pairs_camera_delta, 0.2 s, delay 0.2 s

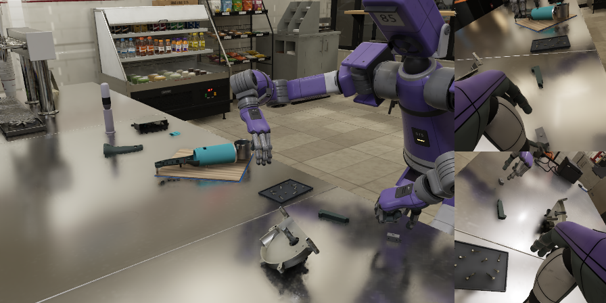R 99 6 1266, 1 93 36, 30 34 -89, 96, tips 15 -11 123, 21 104 125, 4 104 126, -13 105 122. L 402 168 1008, 18 77 62, 89 13 -43, 30, tips 15 -15 124, 15 -78 125, 6 -43 74, -10 -40 66. Base. Camera 572, -2 -94 -34

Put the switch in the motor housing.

R: thumb thumb_x=+0 thumb_y=+0 thumb_z=+0 middle middle_x=+0 middle_y=+0 middle_z=+0 ring ring_x=+0 ring_y=+0 ring_z=+0 | L: position x=+2 y=+27 z=+13 rotation rx=-0.3 ry=-0.2 rz=+0.6 grip=-1 thumb thumb_x=+0 thumb_y=-1 thumb_z=+0 index index_x=+0 index_y=+0 index_z=+0 middle middle_x=+0 middle_y=+0 middle_z=+0 ring ring_x=+0 ring_y=+0 ring_z=+1
